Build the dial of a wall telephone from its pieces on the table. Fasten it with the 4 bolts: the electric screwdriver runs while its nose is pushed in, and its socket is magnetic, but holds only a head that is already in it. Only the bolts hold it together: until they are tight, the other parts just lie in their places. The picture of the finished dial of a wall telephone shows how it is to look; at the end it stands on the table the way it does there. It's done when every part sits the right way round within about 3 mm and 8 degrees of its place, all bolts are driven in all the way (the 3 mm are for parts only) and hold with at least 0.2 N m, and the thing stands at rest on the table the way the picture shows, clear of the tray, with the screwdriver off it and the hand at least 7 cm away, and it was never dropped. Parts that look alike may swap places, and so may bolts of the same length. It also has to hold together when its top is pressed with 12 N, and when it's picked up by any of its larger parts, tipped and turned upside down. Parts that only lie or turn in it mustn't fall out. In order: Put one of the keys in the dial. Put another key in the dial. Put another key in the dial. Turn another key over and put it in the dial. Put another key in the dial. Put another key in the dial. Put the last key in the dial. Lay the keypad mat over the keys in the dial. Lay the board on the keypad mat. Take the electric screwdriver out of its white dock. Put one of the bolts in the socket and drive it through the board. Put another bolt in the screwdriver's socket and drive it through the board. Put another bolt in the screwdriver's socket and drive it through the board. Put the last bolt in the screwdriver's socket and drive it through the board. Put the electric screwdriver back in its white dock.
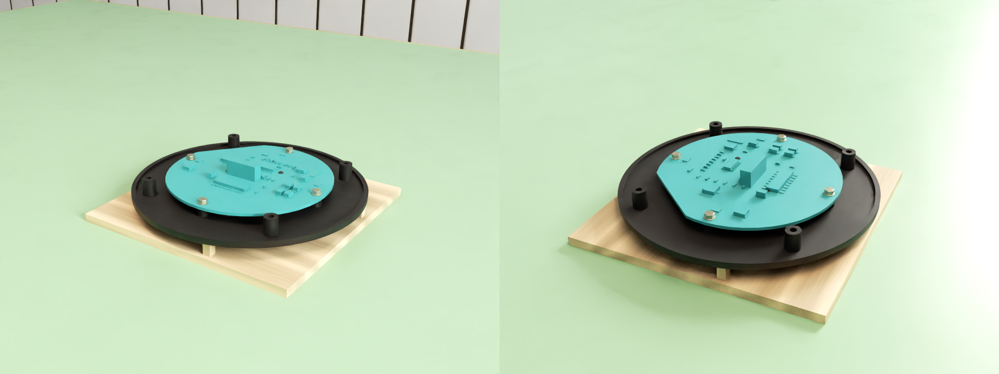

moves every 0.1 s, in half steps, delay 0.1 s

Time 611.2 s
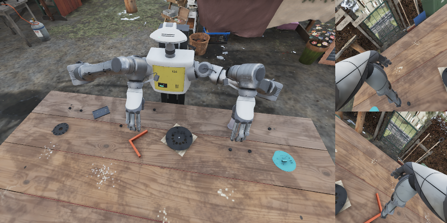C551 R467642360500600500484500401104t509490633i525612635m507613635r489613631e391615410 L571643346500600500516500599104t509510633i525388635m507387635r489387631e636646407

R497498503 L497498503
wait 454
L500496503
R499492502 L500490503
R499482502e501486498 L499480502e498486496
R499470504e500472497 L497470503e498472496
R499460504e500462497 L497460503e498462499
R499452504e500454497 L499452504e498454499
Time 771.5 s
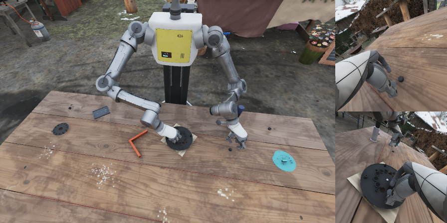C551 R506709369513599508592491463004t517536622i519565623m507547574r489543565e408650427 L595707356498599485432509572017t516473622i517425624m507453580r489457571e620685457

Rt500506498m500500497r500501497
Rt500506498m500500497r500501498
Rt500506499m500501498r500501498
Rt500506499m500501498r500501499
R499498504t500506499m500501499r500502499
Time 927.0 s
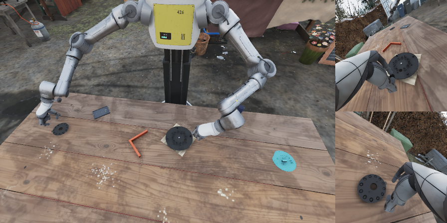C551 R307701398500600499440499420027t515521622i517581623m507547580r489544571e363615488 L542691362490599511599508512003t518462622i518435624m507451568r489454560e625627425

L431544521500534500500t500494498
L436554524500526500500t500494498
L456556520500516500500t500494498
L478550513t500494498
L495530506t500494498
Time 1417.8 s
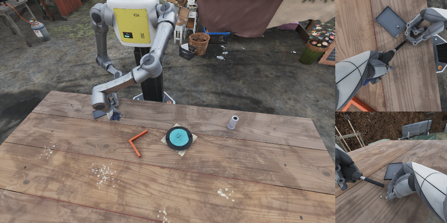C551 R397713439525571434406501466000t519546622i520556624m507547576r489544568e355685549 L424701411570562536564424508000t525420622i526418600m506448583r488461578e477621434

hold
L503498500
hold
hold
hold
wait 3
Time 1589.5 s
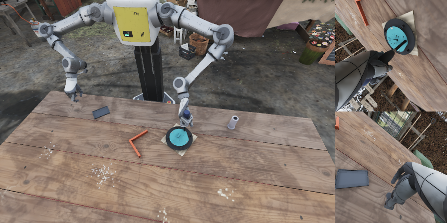C551 R344687437500600499484499401018t516527622i517575623m507547580r489543572e292616529 L538677376574531440566449555000t525419622i525418598m505449583r488462577e575598462

L503506503
hold
L502506504500500497500
hold
hold
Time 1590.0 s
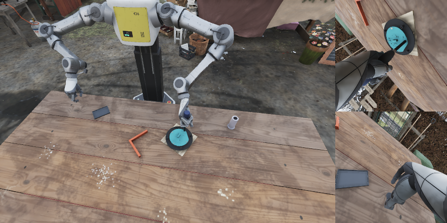C551 R344687437500600500484500401018t516527622i517575623m507547580r489543572e292616529 L538677376574532440566449555000t525419622i525419598m505449583r488462577e575599462

hold
L502506501
hold
L503506503
hold
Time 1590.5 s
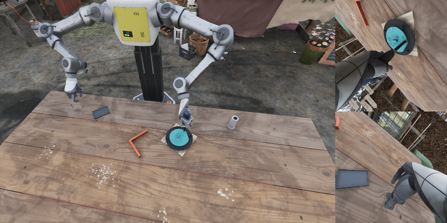C551 R344687437500600499484499401018t516527622i517575623m507547580r489543572e292616529 L538678375574532441566449555000t525419622i525419598m505449583r488462577e575599462

L505506504
hold
L502506504
hold
hold
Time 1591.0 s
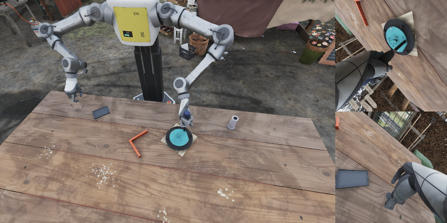C551 R344687437500600499484499401018t516527622i517575623m507547580r489543572e292616529 L538678376574532441566449555000t525419622i525419598m505449583r488462577e575599462

L502506501
Le492502491
L502506504
hold
hold
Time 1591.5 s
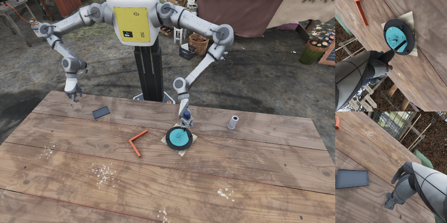C551 R344687437500600500484500401018t516527622i517575623m507547580r489543572e292616529 L538678376574532440566449555000t525419622i525419598m505449583r488462577e575598461

hold
L502508504
hold
hold
hold
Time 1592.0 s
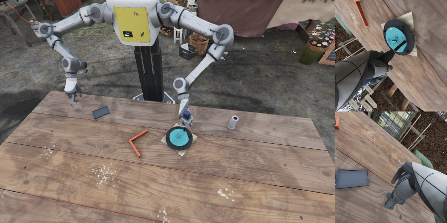C551 R344687437500600499484499401018t516527622i517575623m507547580r489543572e292616529 L538678376574532440566449555000t525419622i525419598m505449583r488462577e575598461

L503508503
hold
hold
hold
hold
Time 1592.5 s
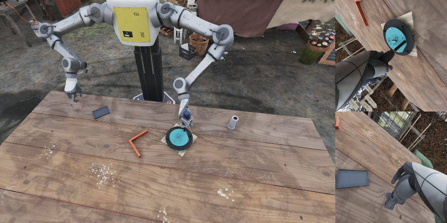C551 R344687437500600499484499401018t516527622i517575623m507547580r489543572e292616529 L538679376574532441566449555000t525419622i525419598m505449583r488462577e575599461

hold
hold
Lm500500495
Lr500498493
hold
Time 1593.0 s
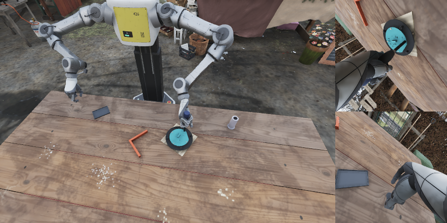C551 R344687437500600499484500401018t516527622i517575623m507547580r489543572e292616529 L538679376574532441566449555000t525419622i525419598m505449583r488462576e575599461

hold
hold
hold
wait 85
L504504511493500499500
L504502520485500502500
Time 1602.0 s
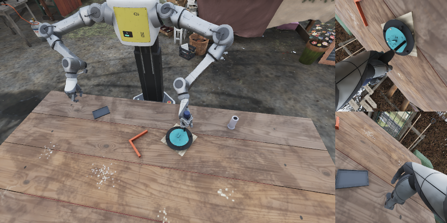C551 R344687437500600499484500401018t516527622i517575623m507547580r489543572e292616529 L538678376574532440567449555000t525419621i525419598m506449582r488462576e575599461

L508502531476500503500
L508502539470500503500
L508506542468500503500
L508508542465500504500
L505508539466500502500
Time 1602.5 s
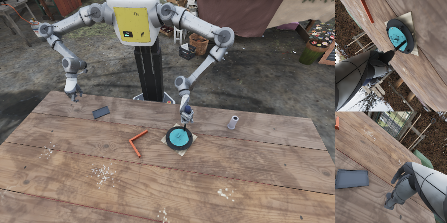C551 R344687436500600500484500401018t516527622i517575623m507547580r489543572e292616529 L539678383572523435568464564000t525419621i525418598m506449582r488462576e579604468

L502506537469500502500e499536510
L502498531475500502500
L502490528479500503500
L502478528483500501500
L503466530489500501500
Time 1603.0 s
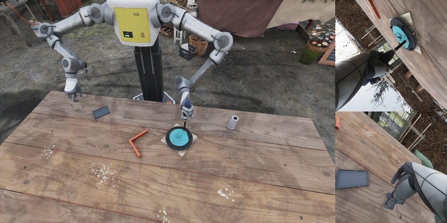C551 R344687436500600500484500401018t516527622i517575623m507547580r489543572e292616529 L540677391572508431569485570000t525419621i525419598m506449582r488462576e581611472

L504462525494500500500
L504466517
L503478508
hold
hold
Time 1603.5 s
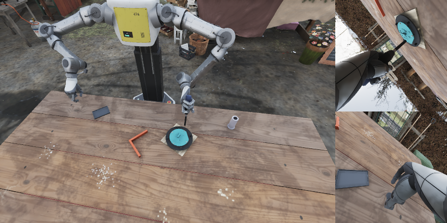C551 R344687436500600500484500401018t516527622i517575623m507547580r489543572e292616529 L541670396572505430570487571000t525419621i525419598m506449582r488462576e583607475

hold
L500498503499500502500
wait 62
L499496502
hold
hold
hold
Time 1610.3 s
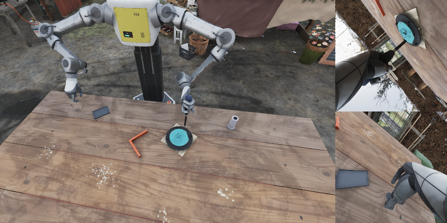C551 R344687436500600500484500401018t516527622i517575623m507547580r489543572e292616529 L541670396572504430570488571000t525419621i525419598m506449582r488462576e583607475

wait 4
L500494503
L503480503502498501500
L507460501503496500500
L524440500507492501500e513448509
L543430500513488503500
L561432498519482503500
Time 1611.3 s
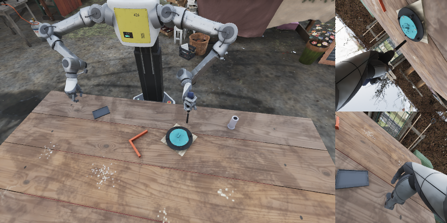C551 R344687436500600500484499401018t516527622i517575623m507547580r489543572e292617529 L544663395574506433567486573000t525419621i525419598m506449582r488462576e585601477

L572438494523478501500
L579450495524476503500e510432528
L583458496524476503500
L589468496524476503500
L591476497523476504500
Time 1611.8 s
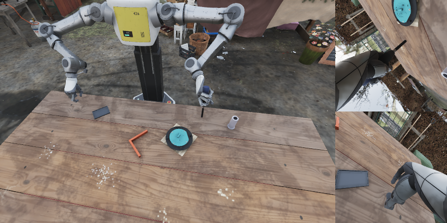C551 R344687436500600500484500401018t516527622i517575623m507547580r489543572e292616529 L566649395586520453551469580000t525419621i525419598m506449582r488462576e590582485

L591478497521476503500
L591486500521478503500
L592492501519480503500
L595496501516482503500
L595502501514486502500
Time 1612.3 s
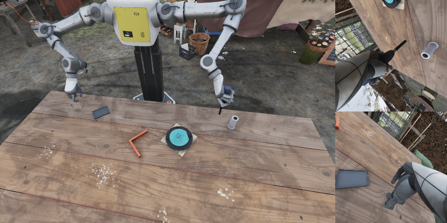C551 R344687436500600500484500401018t516527622i517575623m507547580r489543572e292616529 L591646395593528476535454582000t525419621i525419598m506449582r488462576e591574491

L594508502511488502500
L588518506
L578526508502498501500
L556532509
L532530509
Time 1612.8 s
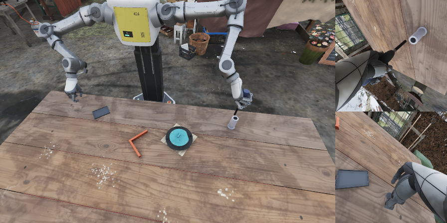C551 R344687436500600500484500401018t516527622i517575623m507547580r489543572e292616529 L614651396594530485529448581000t525419621i525419598m506449582r488462576e591574494

L512518505
L502504504
hold
hold
hold
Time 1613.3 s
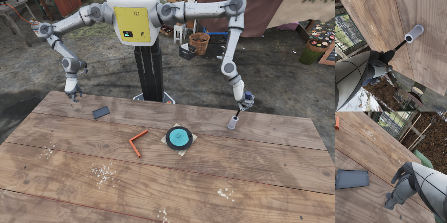C551 R344687436500600500484500401018t516527622i517575623m507547580r489543572e292616529 L617655396594530485529449581000t525419621i525419598m506449582r488462576e592575494

hold
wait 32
L499500502e497498492
L502516501
L501534498502500501500
L502552501
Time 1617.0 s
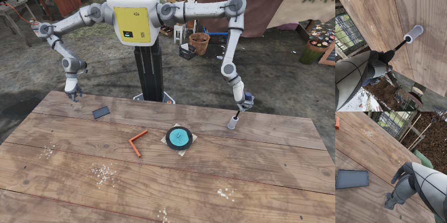C551 R344687436500600500484500401018t516527622i517575623m507547580r489543572e292616529 L617658396594530485529449581000t525419621i525419598m506449582r488462576e591575493

L500562503
L500562503
L497560503
L496552502
L496542502
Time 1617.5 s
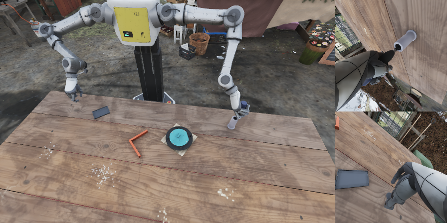C551 R344687436500600500484500401018t516527622i517575623m507547580r489543572e292616529 L618675396594530485529448580000t525419621i525419598m506449582r488462576e590585487

L499524502
L499512502
L502504504
L502502507
L499500507
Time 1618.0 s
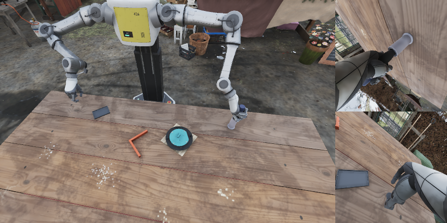C551 R344687436500600500484500401018t516527622i517575623m507547580r489543572e292616529 L618680396594530485529448580000t525419621i525419598m506449582r488462576e590590485

L495500506
L493500502
L494500498
L498500496
L500500500
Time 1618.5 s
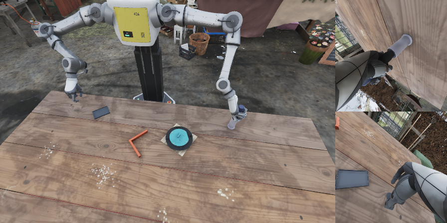C551 R344687436500600500484500401018t516527622i517575623m507547580r489543572e292616529 L618682396594530485530448580000t525419621i525419598m506449582r488462576e590591485

L500500503
L500500503
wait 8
Lm500501496r500500496
Lt501498498i500500505m500500501
Lt493536515i500481518m500489520r499497507
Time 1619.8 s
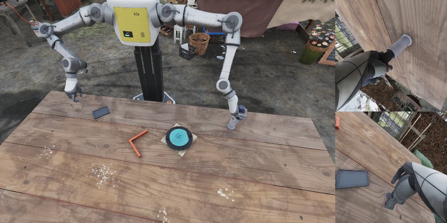C551 R344687436500600500484500401018t516527622i517575623m507547580r489543572e292616529 L618682396594531485530448580000t525419621i525419598m506449582r488463576e590591485

Lt485583513i500460521m500453538r499473536
L500498503t483603498i500447508m501425531r499427543
Lt488581484i500459496m501426511r501403522
Lt494546479i500478492r501425498
Lt498521486i500492496m500482494
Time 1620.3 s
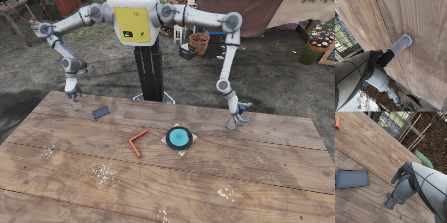C551 R344687436500600500484500401018t516527622i517575623m507547580r489543572e292616529 L618682396594530485530448580104t509507633i525372618m506392622r487417622e590591485

Lm500490495r500488493
Lr500493496
hold
hold
hold
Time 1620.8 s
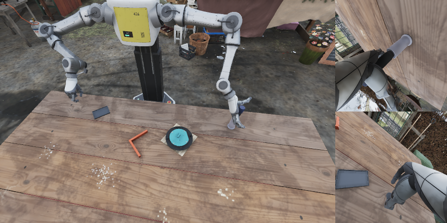C551 R344687436500600500484500401018t516527622i517575623m507547580r489543572e292616529 L618682396594531485530448580104t506538616i525358612m507357613r488357609e590591485

hold
L490498502
L475496502
L456496501e493498486
L442496502
L435498504
L434502508
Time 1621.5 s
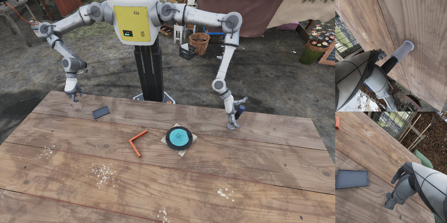C551 R344687436500600500484500401018t516527622i517575623m507547580r489543572e293615529 L612682396594531485530448580104t506538615i525358612m507357613r488357609e589591483

L435498507
L435498507
L442500508
L457498507
L475498504
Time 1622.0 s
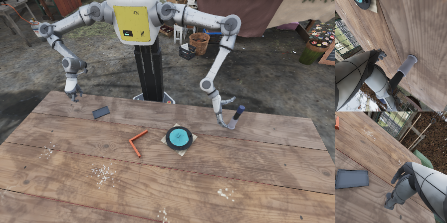C551 R344687436500600500484500401018t516527622i517575623m507547580r489543572e293616529 L593683397594531485530448580104t506538615i525358612m507357613r488356609e587594480

L489498504
hold
hold
hold
hold
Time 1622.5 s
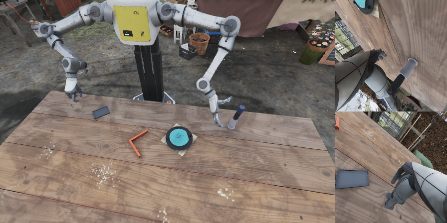C551 R344687436500600500484500401018t516527622i517575623m507547580r489543572e293616529 L590683398594531485530448580104t506538615i525358612m507357613r488356609e587594479

hold
hold
hold
hold
hold
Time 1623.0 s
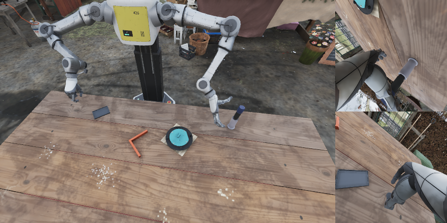C551 R344687436500600500484500401018t516527622i517575623m507547580r489543572e292616529 L590683398594531485530448580104t506538615i525358612m507357613r488356609e587594479

done
